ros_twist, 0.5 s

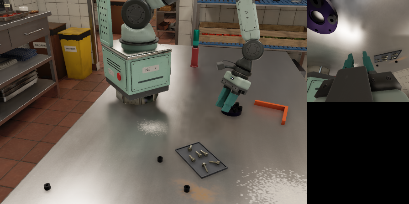R 148 -391 839, -42 8 -90, -19 -98 0, 30. Camera -540 -1012 1318, 47 76 -46, 85 -53 0

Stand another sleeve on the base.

twist: {linear: {x: -0.232, y: -0.043, z: 0.002}, angular: {x: -0.15, y: -0.50, z: -0.36}}
gripper: {position: 0.030}
